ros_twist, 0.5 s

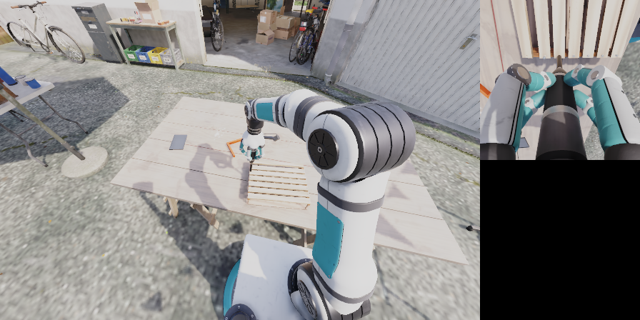R 526 260 984, -2 0 -100, -68 73 1, 28, tips 0 -23 145, 22 -8 145, 13 18 145, -13 17 144, -21 -7 145. Base. Head 13 51. Camera 16 205 1577, 61 14 -78, 22 -97 0

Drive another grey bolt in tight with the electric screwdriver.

twist: {linear: {x: -0.005, y: 0.003, z: 0.000}, angular: {x: 0.00, y: 0.00, z: 0.00}}
gripper: {position: 0.014}
thumb: {thumb_x: 0.000, thumb_y: 0.000, thumb_z: 0.000}
index: {index_x: 0.000, index_y: 0.000, index_z: 0.000}
middle: {middle_x: 0.000, middle_y: 0.000, middle_z: 0.000}
ring: {ring_x: 0.000, ring_y: 0.000, ring_z: 0.000}
little: {little_x: 0.000, little_y: 0.000, little_z: 0.000}
cmd_vel: {linear: {x: 0.000, y: 0.000}, angular: {z: 0.000}}
head: {pan: 0.00, tilt: 0.00}
